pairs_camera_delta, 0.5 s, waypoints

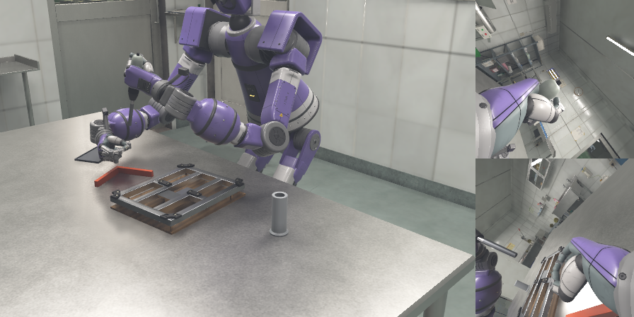R -339 -25 1591, 90 19 -39, -43 41 -80, 0, tips 17 39 106, 19 52 108, 7 43 70, -10 41 63. L -293 -286 1499, -23 -61 76, 94 7 34, 0, tips 35 -65 102, 20 -39 66, 5 -38 66, -10 -36 60. Base. Camera 636, -1 -94 -35

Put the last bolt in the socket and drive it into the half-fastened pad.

R: position x=+0 y=-1 z=+0 rotation rx=-1.5 ry=+9.1 rz=+5.7 thumb thumb_x=+0 thumb_y=+1 thumb_z=+0 index index_x=+0 index_y=+0 index_z=-1 middle middle_x=+0 middle_y=+0 middle_z=+1 ring ring_x=+0 ring_y=+0 ring_z=+0 | L: position x=-23 y=+44 z=+27 rotation rx=+2.4 ry=-8.9 rz=-5.6 thumb thumb_x=+0 thumb_y=-1 thumb_z=-1 index index_x=+1 index_y=-8 index_z=-8 middle middle_x=+0 middle_y=-9 middle_z=-7 ring ring_x=-1 ring_y=-8 ring_z=-6
